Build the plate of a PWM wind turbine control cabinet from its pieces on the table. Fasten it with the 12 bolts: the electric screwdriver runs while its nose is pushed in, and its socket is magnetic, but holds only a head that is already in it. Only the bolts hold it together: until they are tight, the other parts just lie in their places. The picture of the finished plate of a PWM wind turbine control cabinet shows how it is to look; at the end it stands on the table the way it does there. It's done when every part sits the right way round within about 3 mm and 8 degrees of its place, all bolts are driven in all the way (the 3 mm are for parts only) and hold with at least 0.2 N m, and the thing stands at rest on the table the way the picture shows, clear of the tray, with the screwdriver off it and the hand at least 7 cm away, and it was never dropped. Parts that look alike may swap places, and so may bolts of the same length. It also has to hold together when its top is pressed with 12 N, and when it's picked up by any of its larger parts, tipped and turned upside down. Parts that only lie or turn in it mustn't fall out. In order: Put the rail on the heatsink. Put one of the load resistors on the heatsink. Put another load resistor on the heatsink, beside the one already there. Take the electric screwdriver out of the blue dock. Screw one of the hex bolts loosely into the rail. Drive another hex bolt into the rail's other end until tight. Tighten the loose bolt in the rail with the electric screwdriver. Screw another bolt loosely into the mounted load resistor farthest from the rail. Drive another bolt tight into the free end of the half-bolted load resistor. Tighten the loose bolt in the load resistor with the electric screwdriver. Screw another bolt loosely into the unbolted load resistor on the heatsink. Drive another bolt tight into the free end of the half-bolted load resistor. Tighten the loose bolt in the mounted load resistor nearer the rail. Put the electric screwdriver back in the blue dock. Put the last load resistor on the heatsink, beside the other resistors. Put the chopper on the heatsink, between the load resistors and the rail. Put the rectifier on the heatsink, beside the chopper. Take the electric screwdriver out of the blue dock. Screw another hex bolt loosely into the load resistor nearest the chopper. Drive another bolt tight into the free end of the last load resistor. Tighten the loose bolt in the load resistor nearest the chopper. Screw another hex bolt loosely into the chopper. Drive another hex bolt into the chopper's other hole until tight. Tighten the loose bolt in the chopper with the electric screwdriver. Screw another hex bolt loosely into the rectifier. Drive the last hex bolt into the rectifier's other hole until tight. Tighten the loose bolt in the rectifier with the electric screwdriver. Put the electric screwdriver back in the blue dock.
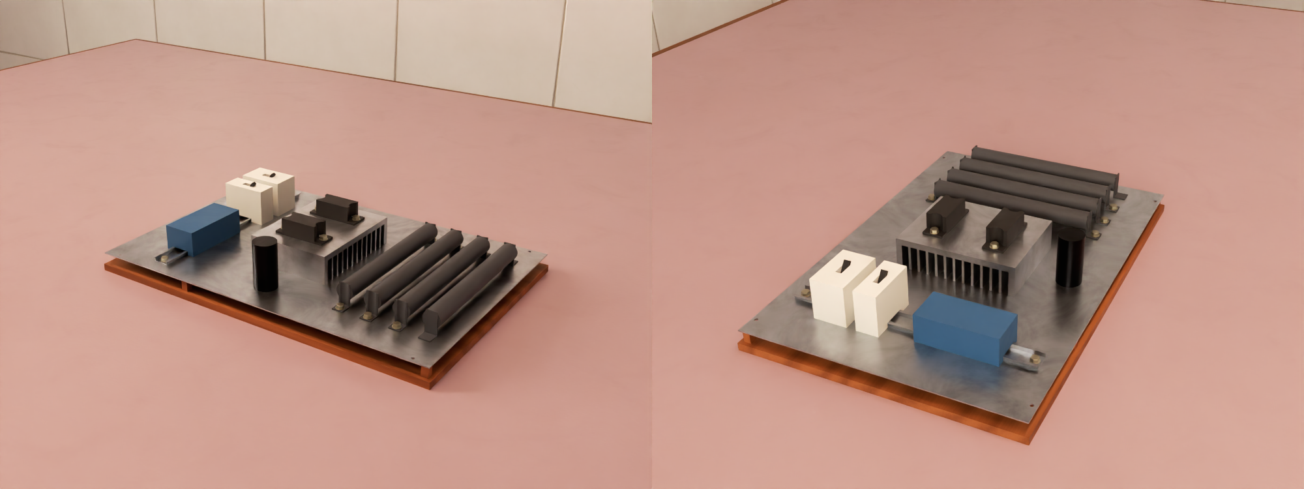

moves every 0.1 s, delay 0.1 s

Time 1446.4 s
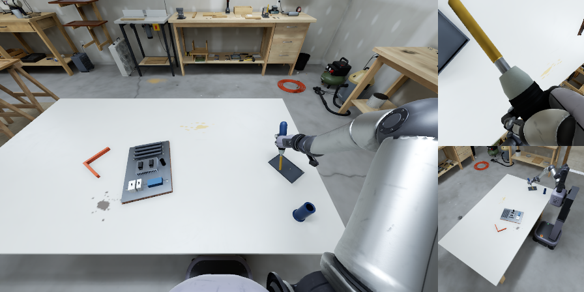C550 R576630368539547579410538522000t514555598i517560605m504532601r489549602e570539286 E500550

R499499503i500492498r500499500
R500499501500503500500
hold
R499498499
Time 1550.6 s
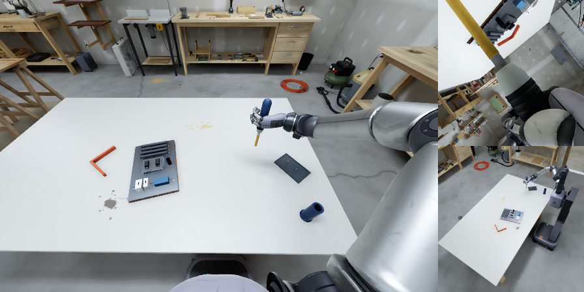C550 R539594368464507593408516463000t514555598i518560604m504532602r490544601e573536280 E500550

B501490500
Rm500497498
hold
hold
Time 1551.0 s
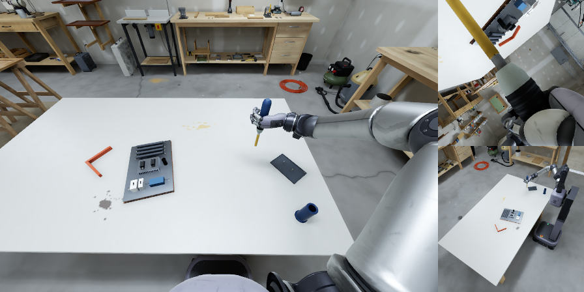C550 R539594368464507593408516463000t514555598i518560604m504532601r490544601e575536280 E500550

Rm500498499
hold
hold
hold
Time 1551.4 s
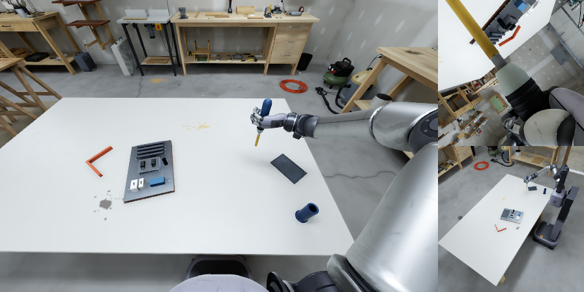C550 R539594368464507593408516463000t514555598i518560604m504532601r490544601e575536280 E500550

Rt501511494
hold
Rt501511493
Rt502513492
hold
Rt501511494
Rt501511493
Re505503498
